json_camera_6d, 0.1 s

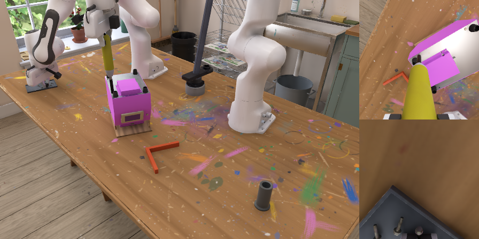R -705 -184 1622, 0 84 54, -32 51 -80, 3. L -254 -272 1057, 1 85 53, 21 -52 83, 34. Camera 735, 0 -84 -54
{"right": {"position": [-0.705, -0.184, 1.622], "rotation": [0.947, 0.173, -0.272, -0.322, 0.508, -0.799], "gripper": 0.003}, "left": {"position": [-0.254, -0.272, 1.057], "rotation": [-0.977, -0.105, 0.188, 0.215, -0.522, 0.826], "gripper": 0.034}}

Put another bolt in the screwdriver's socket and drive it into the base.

{"right": {"position": [-0.705, -0.184, 1.622], "rotation": [0.947, 0.173, -0.272, -0.322, 0.508, -0.799], "gripper": 0.000}, "left": {"position": [-0.253, -0.271, 1.058], "rotation": [-0.976, -0.106, 0.188, 0.216, -0.522, 0.825], "gripper": 0.000}}
